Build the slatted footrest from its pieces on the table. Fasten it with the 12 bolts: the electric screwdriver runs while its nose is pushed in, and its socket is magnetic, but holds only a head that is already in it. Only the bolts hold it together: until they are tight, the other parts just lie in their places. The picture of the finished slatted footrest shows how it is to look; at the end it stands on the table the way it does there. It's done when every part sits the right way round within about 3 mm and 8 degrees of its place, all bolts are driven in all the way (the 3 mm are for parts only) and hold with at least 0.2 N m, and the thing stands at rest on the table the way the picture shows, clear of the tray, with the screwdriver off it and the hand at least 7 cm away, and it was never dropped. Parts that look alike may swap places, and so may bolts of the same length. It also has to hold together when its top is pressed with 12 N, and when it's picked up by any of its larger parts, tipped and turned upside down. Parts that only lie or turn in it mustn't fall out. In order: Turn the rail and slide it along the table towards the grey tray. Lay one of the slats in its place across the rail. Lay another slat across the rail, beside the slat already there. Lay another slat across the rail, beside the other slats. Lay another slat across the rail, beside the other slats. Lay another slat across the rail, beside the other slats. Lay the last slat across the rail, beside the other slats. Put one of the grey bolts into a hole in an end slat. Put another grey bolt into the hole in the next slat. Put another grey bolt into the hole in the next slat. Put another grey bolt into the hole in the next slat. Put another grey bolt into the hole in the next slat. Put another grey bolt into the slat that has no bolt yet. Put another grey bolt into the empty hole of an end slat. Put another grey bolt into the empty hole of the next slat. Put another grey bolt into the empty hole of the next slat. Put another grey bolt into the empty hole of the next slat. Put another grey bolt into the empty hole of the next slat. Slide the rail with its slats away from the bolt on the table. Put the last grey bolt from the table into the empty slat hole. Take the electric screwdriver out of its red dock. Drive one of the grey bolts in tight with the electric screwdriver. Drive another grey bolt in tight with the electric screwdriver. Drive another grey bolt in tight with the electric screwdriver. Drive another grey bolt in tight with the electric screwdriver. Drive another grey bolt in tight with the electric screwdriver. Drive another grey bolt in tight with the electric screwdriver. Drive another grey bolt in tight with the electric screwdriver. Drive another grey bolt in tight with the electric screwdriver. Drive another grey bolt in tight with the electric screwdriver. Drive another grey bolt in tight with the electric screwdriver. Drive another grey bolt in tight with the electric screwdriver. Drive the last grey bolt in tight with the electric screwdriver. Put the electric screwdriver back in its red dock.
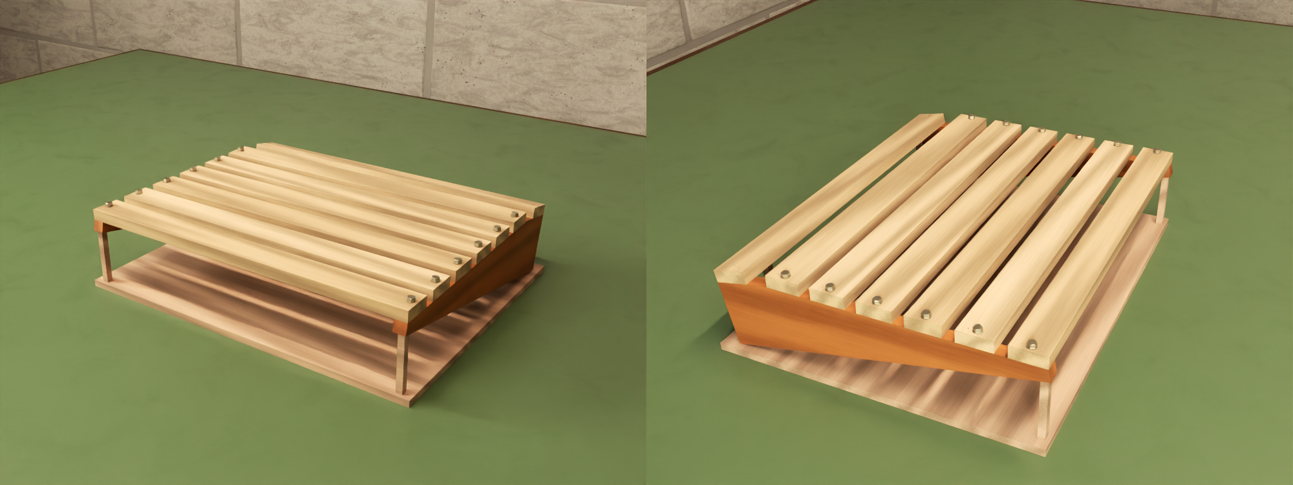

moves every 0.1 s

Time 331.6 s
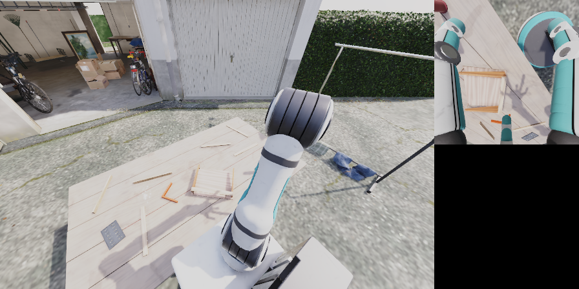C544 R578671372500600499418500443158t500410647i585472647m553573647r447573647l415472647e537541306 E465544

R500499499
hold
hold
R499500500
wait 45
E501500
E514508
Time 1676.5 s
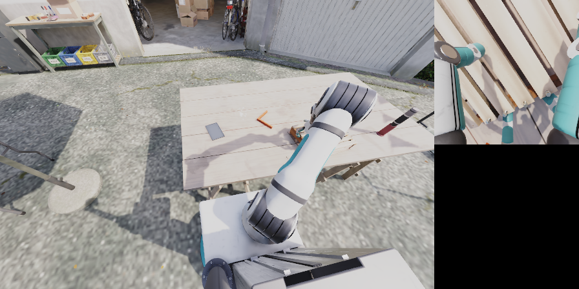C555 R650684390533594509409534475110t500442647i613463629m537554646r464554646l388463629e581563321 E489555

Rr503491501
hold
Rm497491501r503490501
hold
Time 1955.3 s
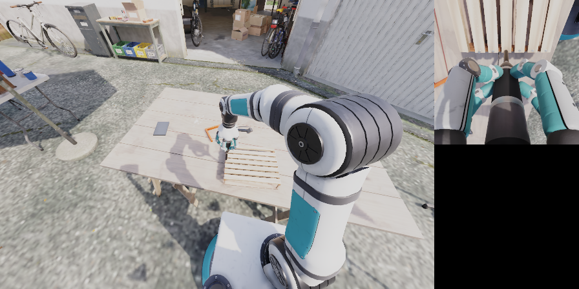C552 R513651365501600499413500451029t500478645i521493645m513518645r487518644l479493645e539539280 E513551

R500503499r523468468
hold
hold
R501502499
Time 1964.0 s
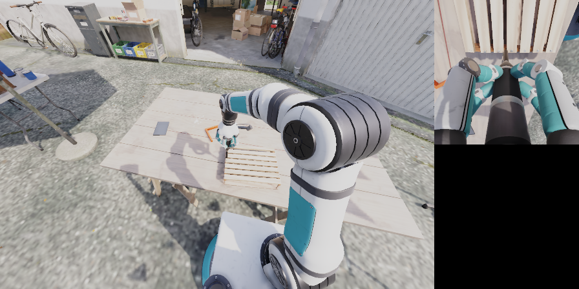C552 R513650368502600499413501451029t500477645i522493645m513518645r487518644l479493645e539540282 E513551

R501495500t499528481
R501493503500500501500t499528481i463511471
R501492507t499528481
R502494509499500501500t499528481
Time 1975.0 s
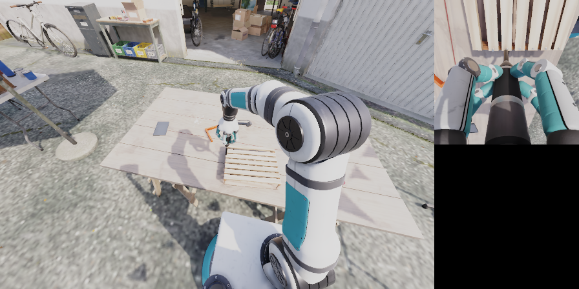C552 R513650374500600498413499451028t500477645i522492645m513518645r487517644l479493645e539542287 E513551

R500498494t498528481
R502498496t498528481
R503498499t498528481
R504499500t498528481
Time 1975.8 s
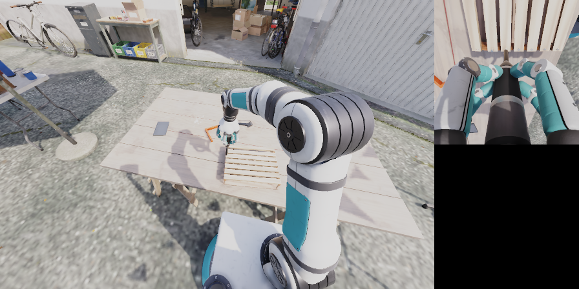C552 R514650374500600498413499451028t500477645i522492645m513518645r487517644l479493645e539542286 E513551

Rt498528481
Rt498528481
Rt498529481
Rt498529481
R501497499t498528481
R501497500t498528481
R502497500t498529481
Rt498529481
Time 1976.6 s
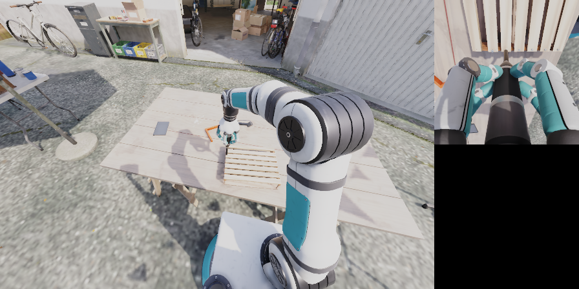C552 R514650374500600498413499451028t500477645i522492645m513518645r487517644l479493645e539542286 E513551

R502497498t498529481
R501498497t498529481
R500498497t498529481r522468469
Rt498529481i464512470
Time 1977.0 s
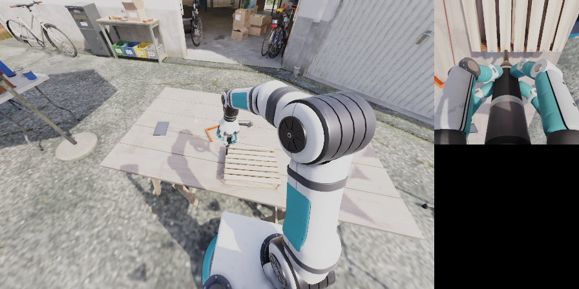C552 R514650373500600498413499451028t500477645i522492645m513518645r487517644l479493645e539542286 E513551

R499497498t498529481
R499498499t498529481
R499498501t498529481
Rt498529481
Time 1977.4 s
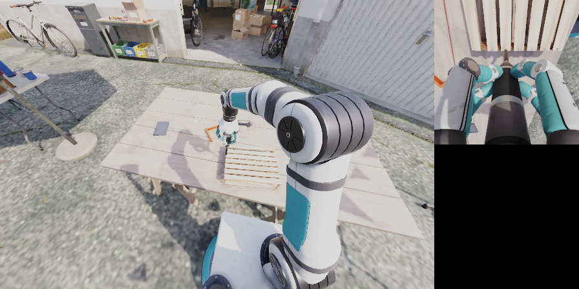C552 R513650374500600498413499451028t500477645i522493645m513518645r487517644l479493645e539542286 E513551

R502498501t498529481
Rt498529481
R503498499t498529481
R503498498t498529481
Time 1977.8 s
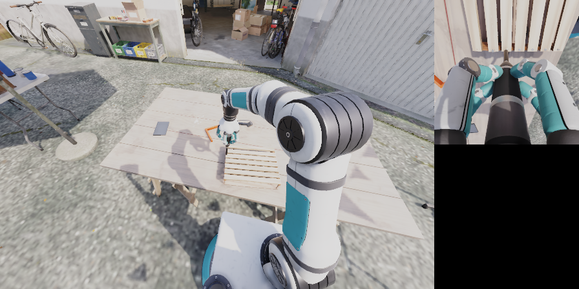C552 R514650374500600498413498451028t500477645i522493645m513518645r487517644l479493645e539542287 E513551

R503498497t498529481i463511470
R501498496t498529481
R500498495t498529481r522469470
R499498496t498529481
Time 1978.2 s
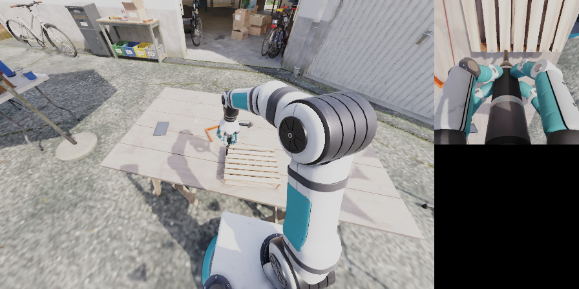C552 R514650373500600498413499451028t500477645i522492645m513518645r487517644l479493645e539542286 E513551

R498498498t498529481
R499498500t498529481
R501498501t498529481
R503499501t498529481
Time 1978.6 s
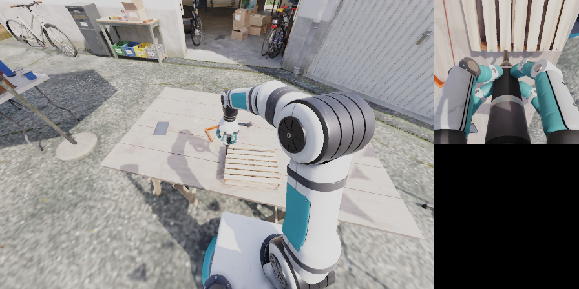C552 R514650373500600498413499451029t500477645i522492645m513518645r487517644l479493645e539542286 E513551

R502500500t497529481
Rt497529481
Rt497529481
Rt497529481
Rt497529481
Rt497529481
Rt497529481l538512470
R501499499t497529481
R500497499t497529481
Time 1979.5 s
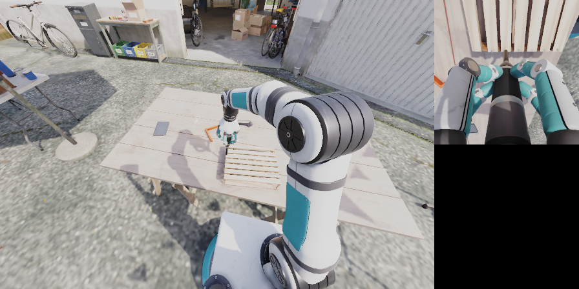C552 R514650374500600498413499451029t500477645i522492645m513518645r487517644l479493645e539542287 E513551

R500496498t497529481
R500494498t497529481
R500494498501500500500t497529481
Rt497529481
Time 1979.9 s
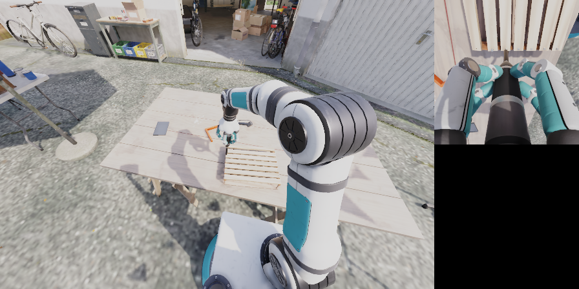C552 R514649373500600498413499451029t500477645i522492645m513518645r487517644l479493645e539542286 E513551

Rt497529481
R501497499t497529481
Rt497529481
Rt497529481
Rt497529481
Rt497529481
Rt497529481
Rt497529481r523469470
Rt497529481
Rt497529481
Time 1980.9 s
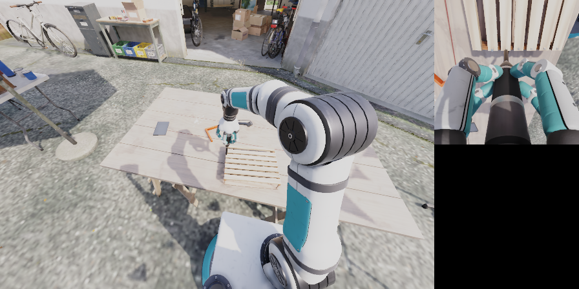C552 R514649373500600498413499451029t500477645i522492645m513518645r487517644l479493645e539542285 E513551

Rt497529481i463511470
Rt497529481
Rt497529481
R501498499t497529481
R501500499t497529481
R502501499t497529481r522469470
R502501499t497529481
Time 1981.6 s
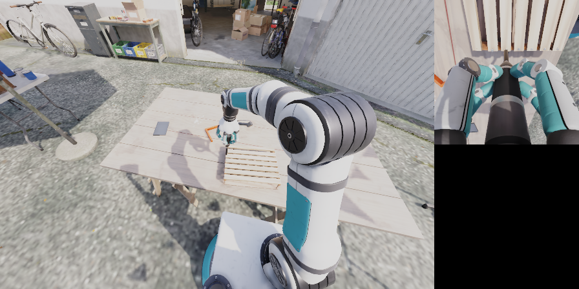C552 R514649373500600498413499451029t500477645i522492645m513518645r487517644l479493645e539542286 E513551

R501499500t497529481
R499498500t497529481
R498497498t497529481
R499497497t497529481
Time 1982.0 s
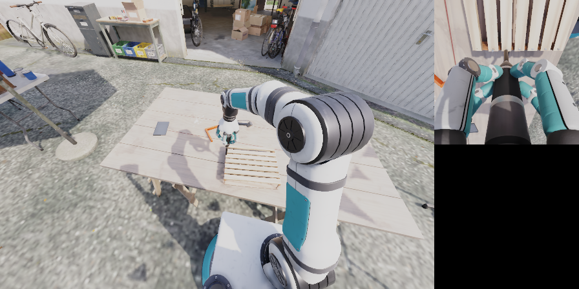C552 R513650374500600498413499451029t500477645i522492645m513518645r487517644l479493645e539542286 E513551

R501498496t497529481
R502498497t497529481
R503498497t497529481
R504498499t497529481l538511470
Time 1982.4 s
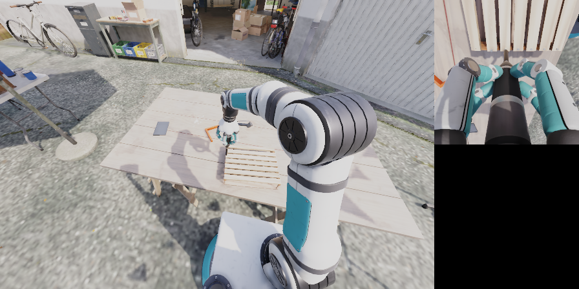C552 R514650373500600498413499451029t500477645i522492645m513518645r487517644l479493645e539542286 E513551

R504498500t497529481
R503498501t497529481
R501498502t497529481
R499498502t497529481
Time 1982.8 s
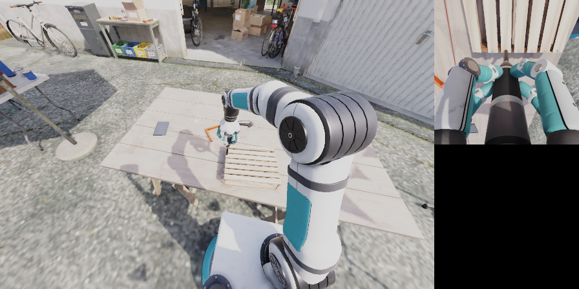C552 R515650374500600498413499451029t500477645i522492645m513518645r487517644l479493645e539542286 E513551

R498498501t497529481
R497498499t497529481
R497498497t497529481
R499498496t497529481
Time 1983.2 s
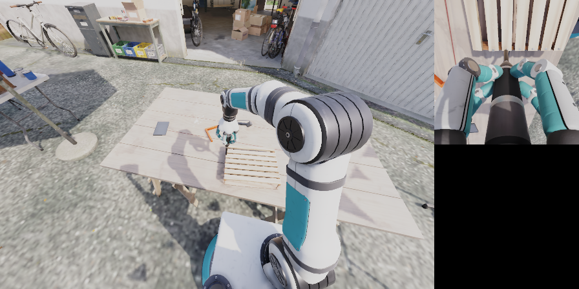C552 R513650374500600498413499451029t500477645i522492645m513518645r487517644l479493645e539542286 E513551

R501499495t497529481
R502499495t497529481
R503499496t497529481
R504499498t497529481
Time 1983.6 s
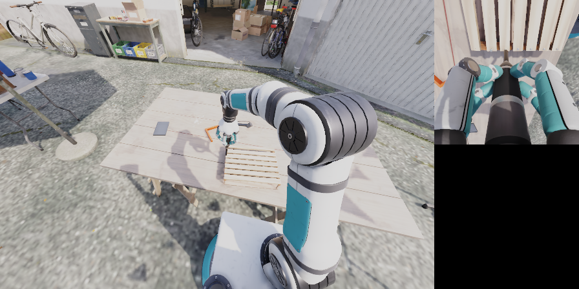C552 R514650373500600499413499451029t500477645i522492645m513518645r487517644l479493645e539541285 E513551

R504499500t497529481
R502498501t497529481
R500499501500501499500t497529481
Rt497529481m480469471
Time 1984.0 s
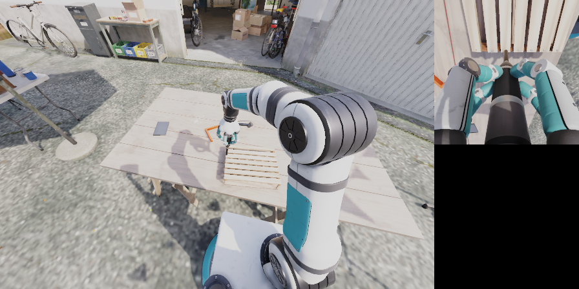C552 R514650373500600498413499451029t500477645i522492645m513518645r487517644l479493645e539542286 E513551

R500499499500500500500t497529481
Rt497529481
Rt497529481
Rt497529481
Rt497529481
Rt497529481
Rt497529481
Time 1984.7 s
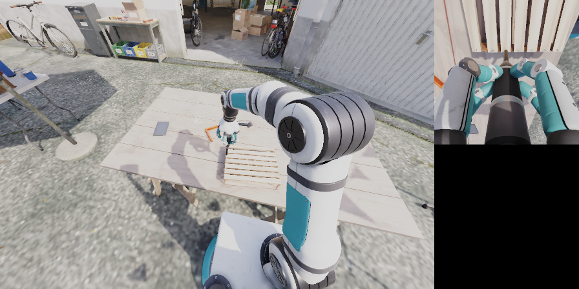C552 R514650373500600498413499451028t500477645i522492645m513518645r487517644l479493645e539542286 E513551

R500498498t497529481
R500497498t497529481
R500497499t497529481
Rt497529481
R501498500t497529481
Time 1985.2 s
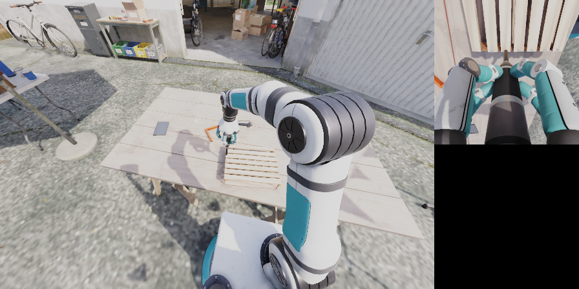C552 R514650373500600498413499451028t500477645i522492645m513518645r487517644l479493645e539542286 E513551

R502498500t497529481
R503498499t497529481
R503498498t497529481
R502498497t497529481
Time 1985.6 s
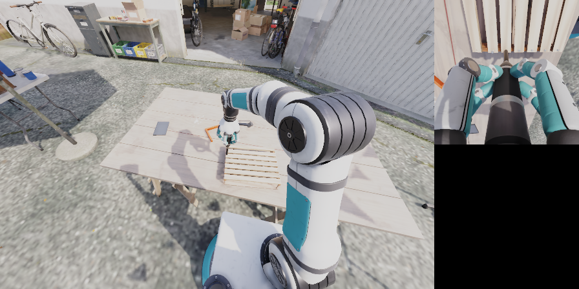C552 R515650373500600498413499451028t500477645i522492645m513518645r487517644l479493645e539542286 E513551

Rt497529481
R500497498t497529481
R499497498t497529481
R498498498t497529481
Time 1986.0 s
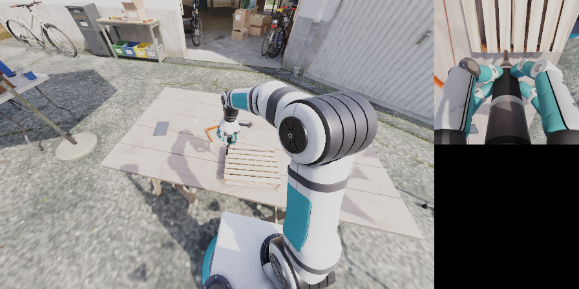C552 R514650373500600498413499451028t500477645i522492645m513518645r487517644l479493645e539542286 E513551

R499498499t497529481
R500498501t497529481
Rt497529481
R502499501t497529481
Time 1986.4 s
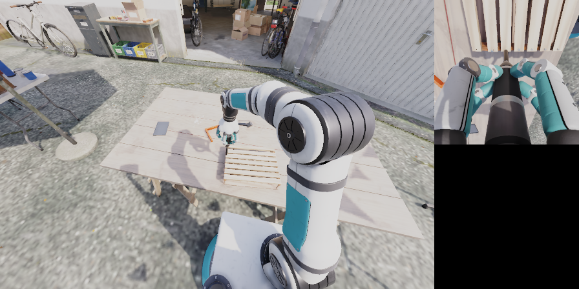C552 R514650373500600498413499451028t500477645i522492645m513518645r487517644l479493645e539542286 E513551

R503499500t497529481
R503499499t497529481
R503499498t497529481
R502499496t497529480
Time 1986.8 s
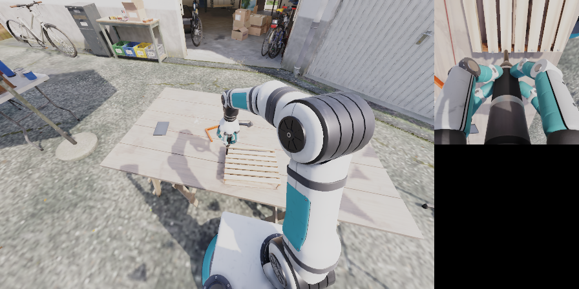C552 R514650374500600498413499451028t500477645i522492645m513518645r487517644l479493645e539542286 E513551

R501498496t497529481
R499497498t497529481
R499497499t497529481
R499498500t497529481
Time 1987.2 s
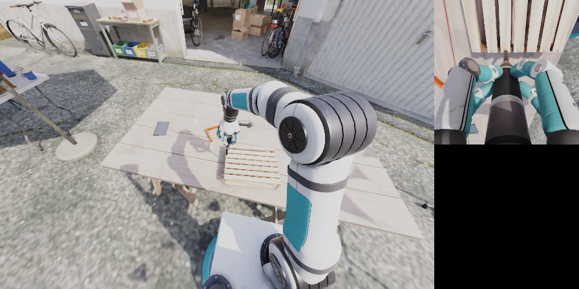C552 R514650373500600498413499451028t500477645i521492645m513518645r487517644l479493645e539542286 E513551

R500499500t497529481
Rt497529481
Rt497529481
Rt497529481
Rt497529481
Rt497529481
Rt497529481i464512470
R501499498t497529481
R501500498t497529481
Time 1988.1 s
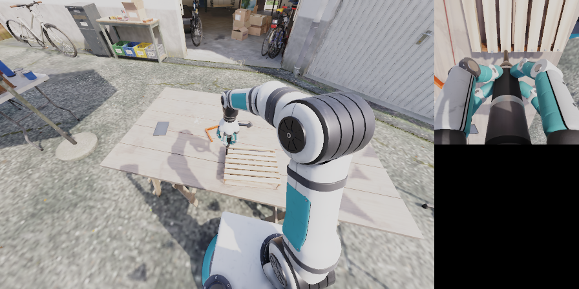C552 R514650373500600498413499451028t500477645i522492645m513518645r487517644l479493645e539542286 E513551

R501501499t497529481r522469471
R501503499t497529481
Rt497529481
R500503499t497529481
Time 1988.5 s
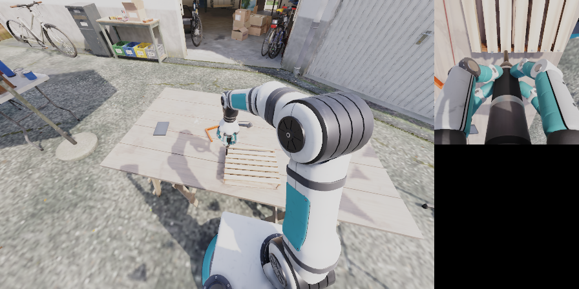C552 R514651374500600498413499451028t500477645i522492645m513518645r487517644l479493645e539542287 E513551

Rt497529481
Rt497529481
Rt497529481
R501502498t497529481
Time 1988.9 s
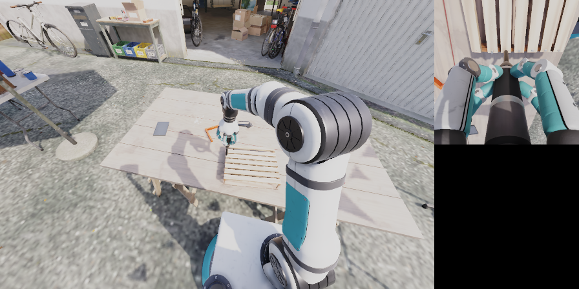C552 R514651374500600498413499451028t500477645i522492645m513518645r487517644l479493645e539542287 E513551

R501503498t497529481
Rt497529481
Rt497529481l537512471
R501503499t497529481
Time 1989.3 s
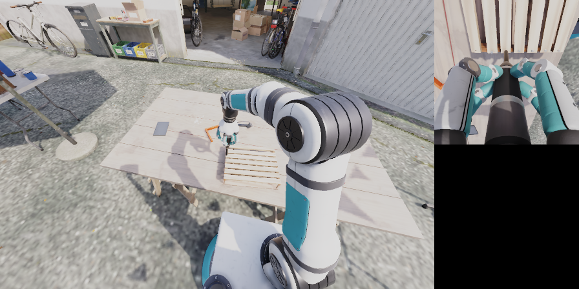C552 R514651374500600498413499451028t500477645i522492645m513518645r487517644l479493645e539542287 E513551

Rt497529481
Rt497529481
Rt497529481
Rt497529481
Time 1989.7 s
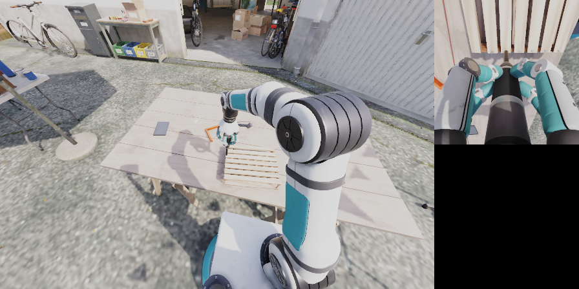C551 R514651374500600498413499451028t500477645i522492645m513518645r487517644l479493645e539542287 E513551

Rt497529481
Rt497529481
Rt497529481
R500504499t497529481
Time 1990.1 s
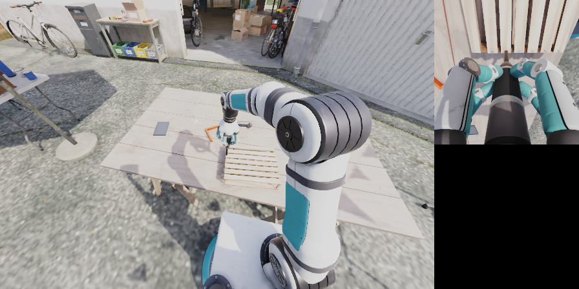C551 R514651374500600498413499451028t500477645i522492645m513518645r487517644l479493645e539542287 E513551

Rt497529481
Rt497529481
R501504498t497529481
Rt497529481l537511471
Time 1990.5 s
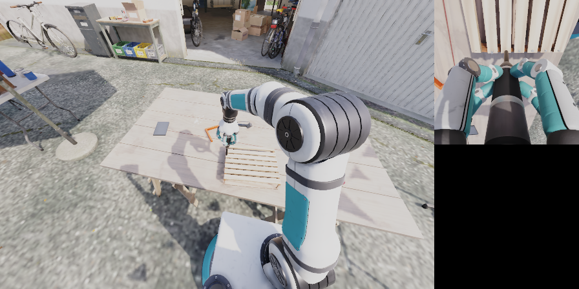C551 R514651374501600498413500451028t500477645i522492645m513518645r487517644l479493644e539542287 E513551

Rt497529481
R501505499t497529481
Rt497529481
Rt497529481
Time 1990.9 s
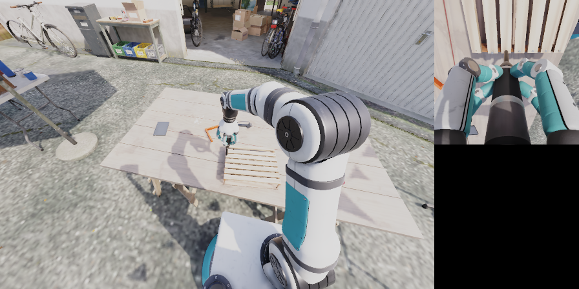C551 R514652374501600498413500451028t500477645i522492645m513518645r487517644l479493644e539542287 E513551

R501505498t497529481
Rt497529481
Rt497529481
Rt497529481
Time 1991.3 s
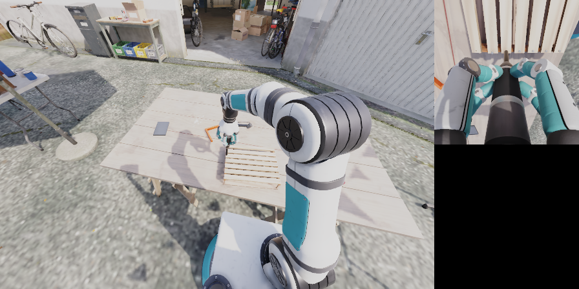C551 R514652374500600499413500451028t500477645i522492645m513518645r487517644l479493644e539542287 E513551

R501505498t497529481
Rt497529480
Rt497529480
Rt497529481
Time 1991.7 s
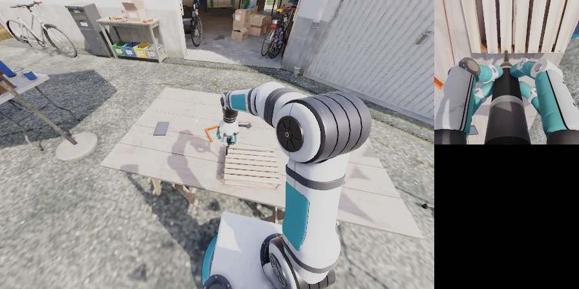C551 R514652374500600499413500451028t500477645i522492645m513518645r487517644l479493644e539542287 E513551

Rt497529481
R501505498t497529480
Rt497529480i464513470
R501505498t497529480
